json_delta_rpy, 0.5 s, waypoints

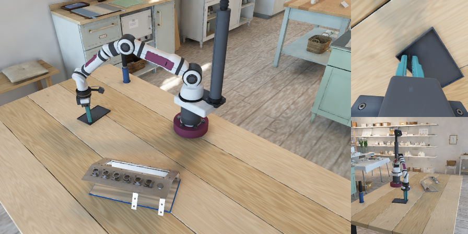R 308 -404 19, 0 0 -100, -56 -83 0, 10. Camera 838 678 850, -59 -55 -59, -68 73 0

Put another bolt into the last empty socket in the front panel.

{"arm": {"position": {"x": -0.7, "y": 0.9, "z": -5.8}}}
